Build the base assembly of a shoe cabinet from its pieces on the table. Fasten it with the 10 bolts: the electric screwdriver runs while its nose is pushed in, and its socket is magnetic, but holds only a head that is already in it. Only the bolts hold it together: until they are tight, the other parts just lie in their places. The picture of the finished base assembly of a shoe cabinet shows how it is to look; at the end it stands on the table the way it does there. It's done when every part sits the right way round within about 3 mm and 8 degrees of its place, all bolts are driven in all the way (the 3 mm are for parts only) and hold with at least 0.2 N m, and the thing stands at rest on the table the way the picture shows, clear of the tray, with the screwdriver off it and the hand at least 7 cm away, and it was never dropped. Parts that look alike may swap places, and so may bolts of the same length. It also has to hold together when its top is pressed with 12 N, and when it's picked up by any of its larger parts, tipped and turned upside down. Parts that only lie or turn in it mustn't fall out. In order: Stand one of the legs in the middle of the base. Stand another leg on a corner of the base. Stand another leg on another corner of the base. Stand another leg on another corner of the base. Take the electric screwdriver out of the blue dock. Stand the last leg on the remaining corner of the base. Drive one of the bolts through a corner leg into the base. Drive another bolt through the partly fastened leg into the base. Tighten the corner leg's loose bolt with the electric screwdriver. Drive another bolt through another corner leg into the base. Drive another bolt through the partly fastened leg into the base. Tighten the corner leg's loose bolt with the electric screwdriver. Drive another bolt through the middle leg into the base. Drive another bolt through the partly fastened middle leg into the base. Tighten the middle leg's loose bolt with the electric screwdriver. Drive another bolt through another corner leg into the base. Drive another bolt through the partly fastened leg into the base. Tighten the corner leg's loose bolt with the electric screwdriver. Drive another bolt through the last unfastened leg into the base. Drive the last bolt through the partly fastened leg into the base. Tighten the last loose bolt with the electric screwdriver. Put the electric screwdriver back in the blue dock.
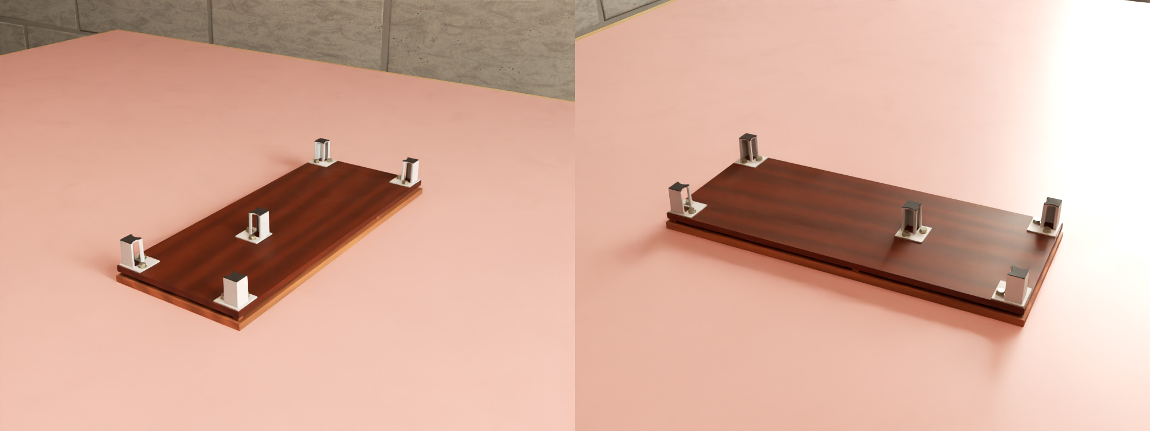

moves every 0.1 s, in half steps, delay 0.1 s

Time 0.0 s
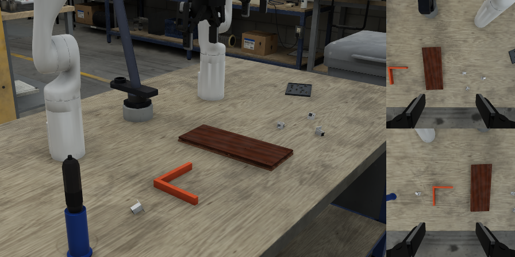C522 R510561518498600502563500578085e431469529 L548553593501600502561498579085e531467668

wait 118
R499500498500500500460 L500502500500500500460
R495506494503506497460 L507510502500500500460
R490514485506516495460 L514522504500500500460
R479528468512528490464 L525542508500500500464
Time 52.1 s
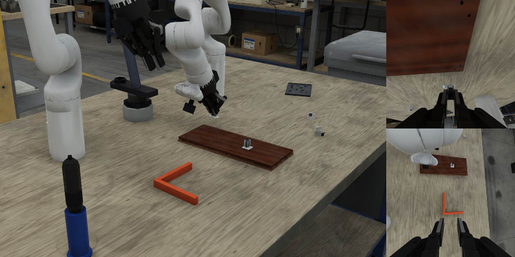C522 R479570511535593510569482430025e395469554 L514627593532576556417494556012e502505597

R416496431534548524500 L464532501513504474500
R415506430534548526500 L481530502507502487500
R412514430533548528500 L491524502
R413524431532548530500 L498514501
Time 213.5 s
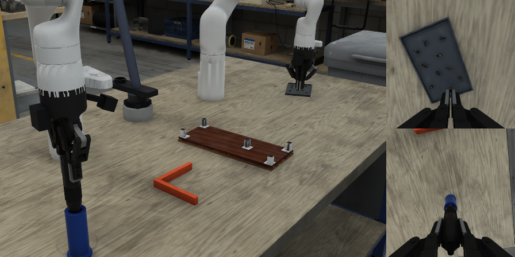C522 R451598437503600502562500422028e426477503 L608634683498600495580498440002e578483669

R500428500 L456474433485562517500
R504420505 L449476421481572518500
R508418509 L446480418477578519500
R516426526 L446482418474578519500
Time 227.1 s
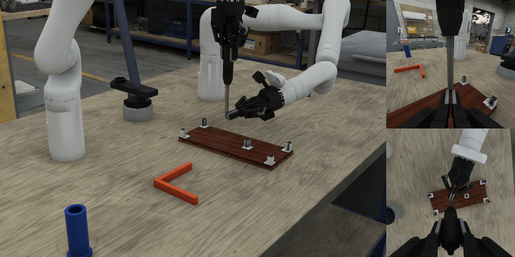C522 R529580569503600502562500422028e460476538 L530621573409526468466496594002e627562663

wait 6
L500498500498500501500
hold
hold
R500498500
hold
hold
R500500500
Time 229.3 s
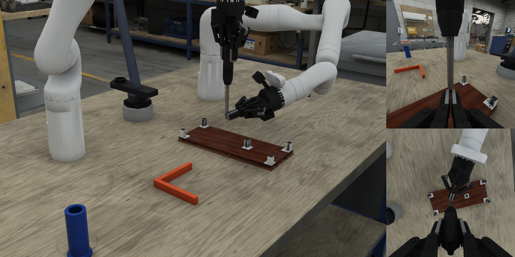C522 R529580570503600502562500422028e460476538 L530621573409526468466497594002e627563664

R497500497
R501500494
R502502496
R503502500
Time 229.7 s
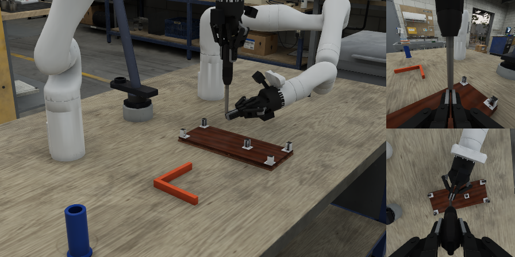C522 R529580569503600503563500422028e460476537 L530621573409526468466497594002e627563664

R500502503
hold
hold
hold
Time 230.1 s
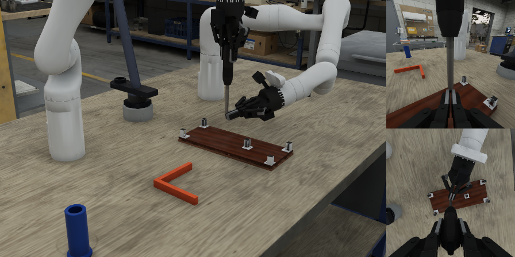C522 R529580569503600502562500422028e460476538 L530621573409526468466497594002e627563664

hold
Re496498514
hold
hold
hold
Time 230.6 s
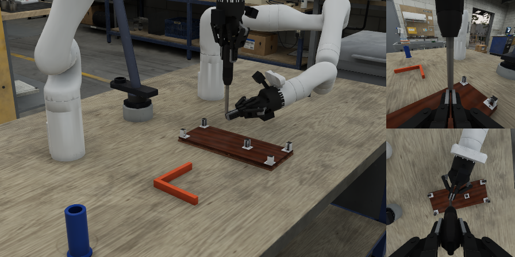C522 R529580569503600502562500422028e459475540 L530621573409526468466497594002e627563664

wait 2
R500500500
R500500500500506500500
R500500500500520500500
R502500499500530500500
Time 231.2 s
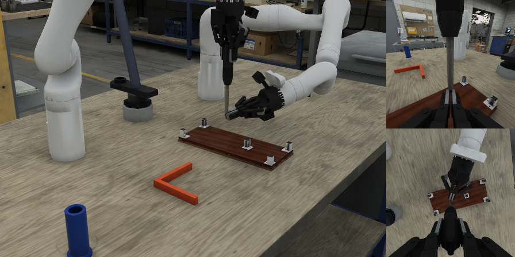C522 R529580569503600502557500418028e459475540 L530621573409526468466497594002e627563664

R500500500500534500500
R500500500500536500500
R500500500500536500500
R501500502500536500500
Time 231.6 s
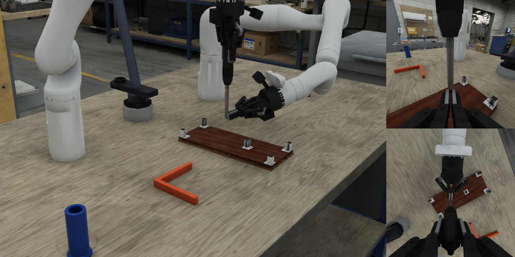C522 R529580569503600501534500406028e459475542 L530621573409526468466497594002e627563664

R500502500500526500500
hold
R500502500
hold
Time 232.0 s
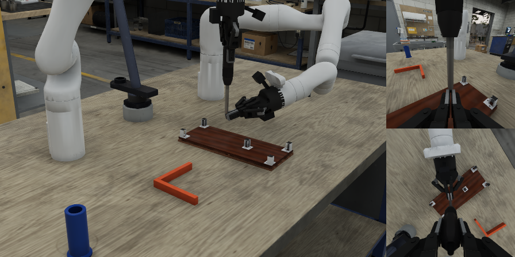C522 R529580569503600501523500403028e458475542 L530621573409526468466497594002e627563664

hold
hold
hold
R500502500
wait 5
R500500500
R498498501500494500500
R501498502500480500500
R501500502500468500500
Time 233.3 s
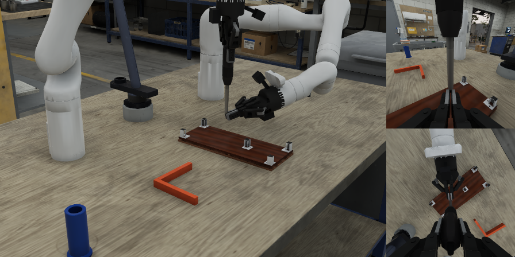C522 R529580569503600501529500404028e459475542 L530621573409526468466497594002e627563664

R501502502500464500500
R500498500502464499500
R502498499502464499500
R502498499500464500500
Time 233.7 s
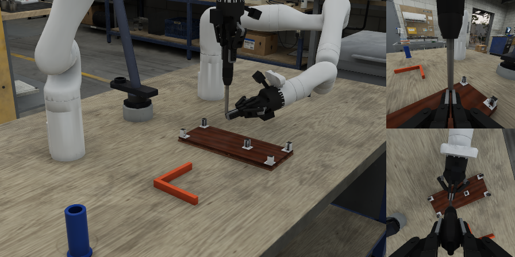C522 R529580569503600502554500416028e459475540 L531621573409526468466497594002e627563664

R501498502500464500500
R500500500500464500500
R500500500500474500500
R501502502
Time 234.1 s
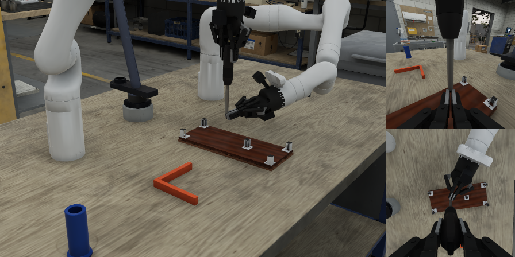C522 R529580570502600502573500431028e460476539 L531621573409526468466497594002e627563664

hold
R500502500502500499500
hold
R500500500
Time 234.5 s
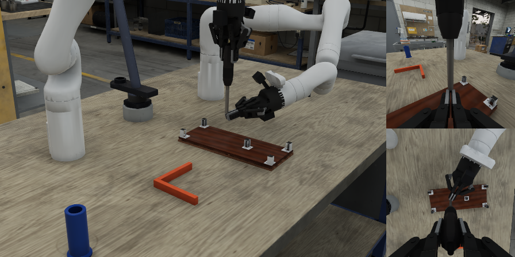C522 R529580570502600502573500432028e460476539 L531621573409526468466497594002e627563664

hold
Re496498508
hold
hold
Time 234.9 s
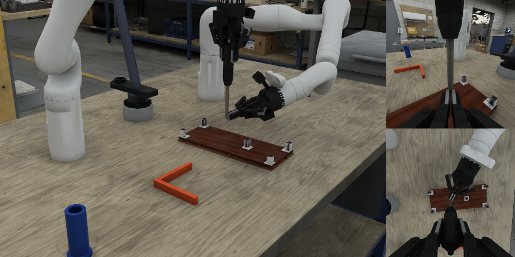C522 R529580569502600502573500432028e460476540 L531621573409526468466497594002e627563664

hold
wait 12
L500500500500500500504
hold
hold
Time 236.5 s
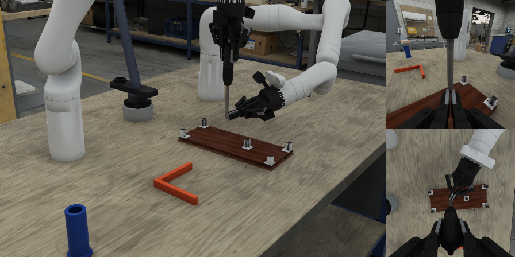C522 R529581570502600502573500432028e460476540 L531621573409526468466497594006e627563664

hold
hold
hold
hold
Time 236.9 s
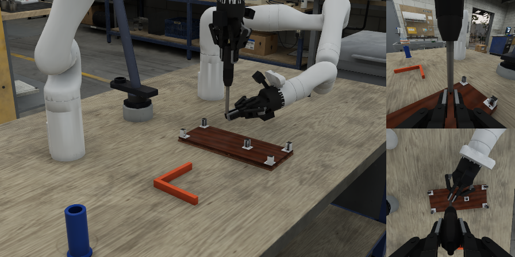C522 R529581570503600503573500432028e460475540 L530621573409526468466497594010e627563664

L503500500
L507500502
L518500509502500499500
R498498504 L528498519506498498500
R491502515 L540496534514494499500
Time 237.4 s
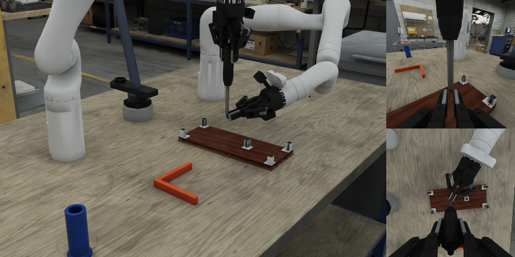C522 R529581570503600503573500432028e459475540 L533621575409527468466496594010e627561666

R484506528 L548494553526492497500
R476512543 L554494572537488495500
R470518552 L554492585548484492500
R462526561 L554492595553480493500
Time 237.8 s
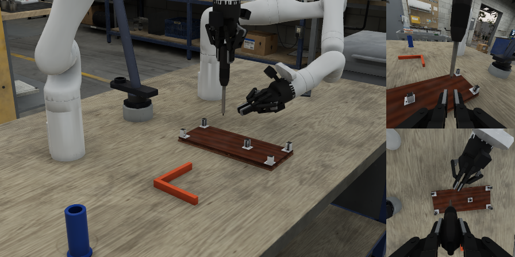C522 R526583577502600503573500432028e459475543 L543620587412536468459477588010e623542677

R463532559 L554492595555478492500
R469536551 L554496598554476490500
R477534539 L554498598554474490500
R485530525 L554498598551470490500
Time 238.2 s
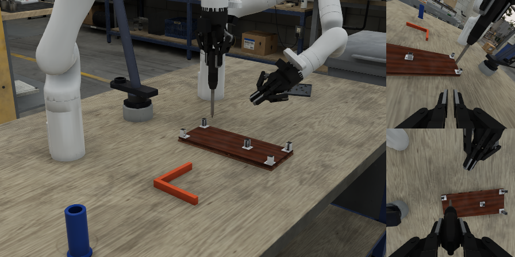C522 R518590588503600502573500432028e460475547 L554618607421553471442449564010e611516686

R490524513 L554498598550468488500
R494518505 L554502598550466488500
R498512504 L554504598547464488500
R498508501 L554506598546462486500
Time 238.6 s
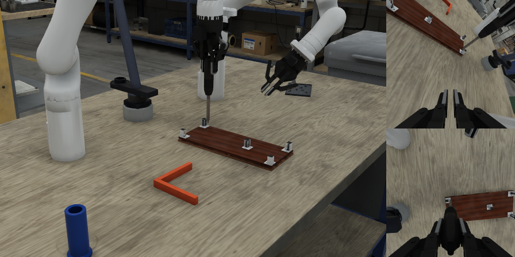C522 R517595591503600503573500432028e462476548 L566618626432569475426438527010e596498689

R500506500 L554506598544462485500
L555508597541460484500
R500502500 L558510597539458484500
L556512598536456484500
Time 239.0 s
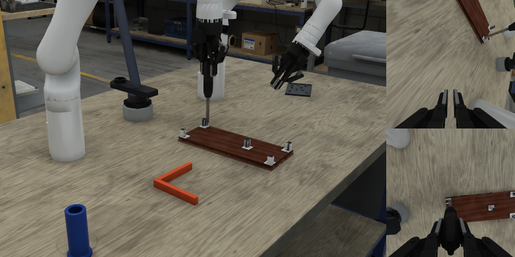C522 R516597591502600503573500432028e462476548 L577620646447582480419444484010e584487690

L554514598535454482500
L554514598533452481500
L554514598532452479500
L555514597528450477500
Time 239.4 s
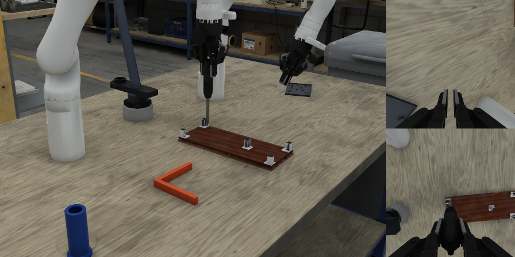C522 R516597591503600503573500432028e462476548 L589624667464592485426462445010e576482689

L554516595525450477500
L554518595522450477500
L553520594520450476500
L546524586516454479500
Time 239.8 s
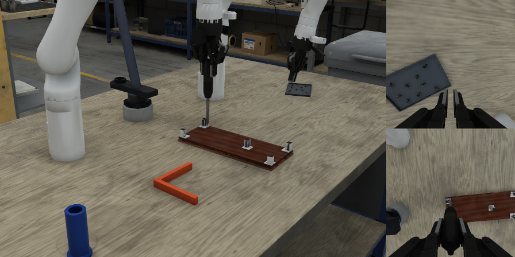C522 R516597591503600503573500432028e462476548 L602628687483598492449484416010e574481691

L538528569513462481500
L528530547510474487500
L518530529505484491500
L510524512503494495500
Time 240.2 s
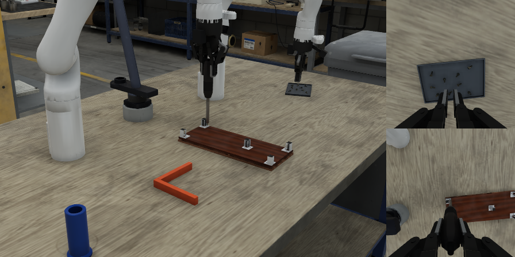C522 R516597591503600503573500432028e462476548 L609634700496600497471496405010e577484693

L503516503
L500508497
L499504498500500500500
hold
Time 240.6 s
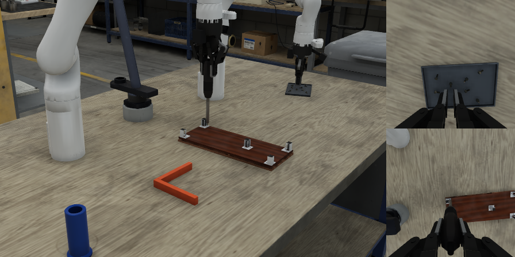C522 R516597591503600503573500432028e462476548 L610637701497600498472497404010e579485693

hold
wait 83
R498500501 L500502500
R497502503 L501504502
L500508500
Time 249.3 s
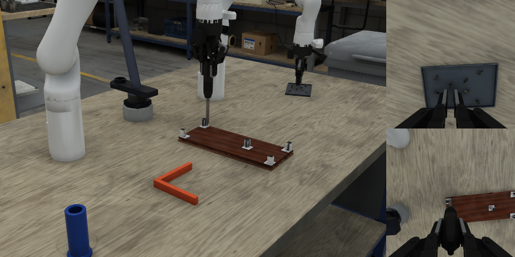C522 R516597591503600503573500432028e462476548 L610637701497600498472497404010e579485694

R499502498 L503508500
L502510499
R500502500 L500510500
L499510498
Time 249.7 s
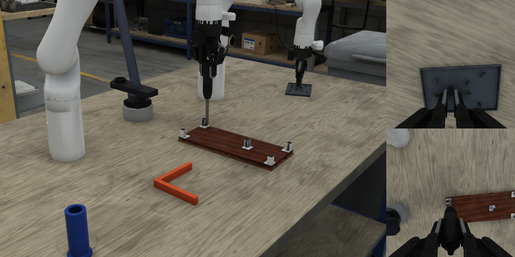C522 R516598591503600503573500432028e462476548 L610639701497600498472497404010e581486694

L500508500500500500490
R500500500 L500506500
R500502500 L500504500
hold
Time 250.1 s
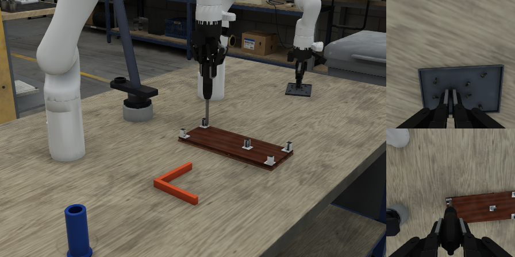C522 R516598591503600503573500432028e463476548 L611640701497600498472498404002e582487694

R500502500 L499498498
hold
L500504500
L501502502
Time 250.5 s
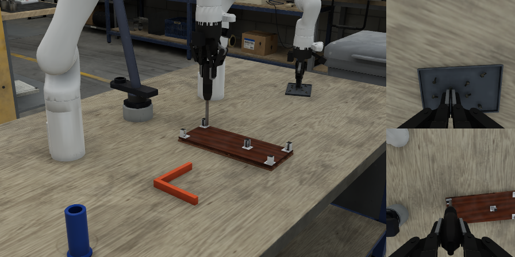C522 R516599591503600503573500432028e463477548 L610640701497600498472497404002e582487694

L500496500
L500488500
L500482500
L500486500
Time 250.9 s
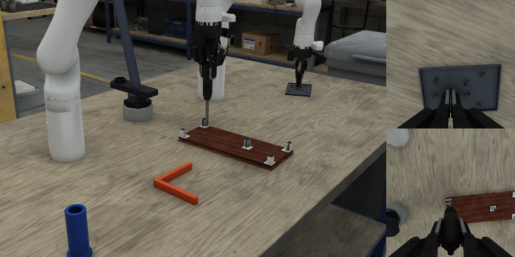C522 R516599591503600503573500432028e463477548 L610638701497600498472497404002e580485694

hold
hold
hold
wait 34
L499494498
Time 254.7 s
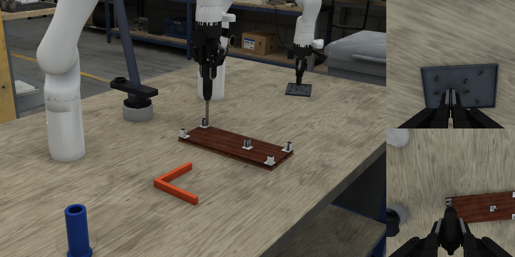C522 R516599591503600503573500432028e463477548 L610637701497600498472497404002e579485693

L495488494498504501500
L486480480495512504500
L473478463493520508500
L458476442489530512500
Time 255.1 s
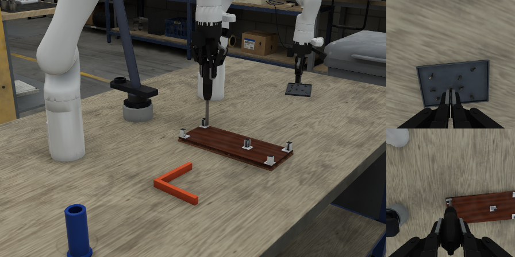C522 R516599591503600503573500432028e463477548 L607633697494600496464494407002e576483693

L446478420486540514500
L438482411481546515500
L436484408479548515500
L433486408476546515500
